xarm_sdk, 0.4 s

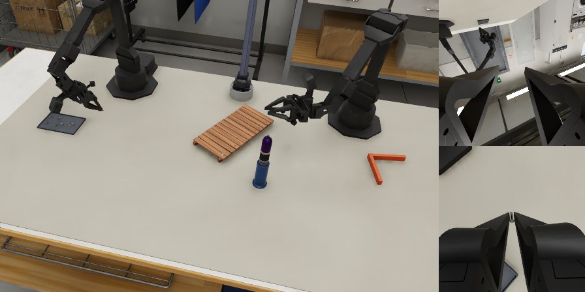R 323 -486 68, -27 43 -86, 68 72 15, 6. L 333 134 196, 34 -94 1, 91 33 26, 36. Camera 1261 138 887, -72 -12 -69, -21 98 4
right.set_servo_cartesian([323.4, -485.6, 68.2, 169.9, -29.0, 141.6])
right.set_gripper_position(78)
left.set_servo_cartesian([333.2, 133.6, 195.8, 88.8, 75.0, 18.7])
left.set_gripper_position(458)

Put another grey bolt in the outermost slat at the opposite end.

right.set_servo_cartesian([305.0, -406.4, 82.3, 164.7, -21.2, 154.7])
right.set_gripper_position(24)
left.set_servo_cartesian([333.1, 133.6, 195.8, 88.6, 75.0, 18.4])
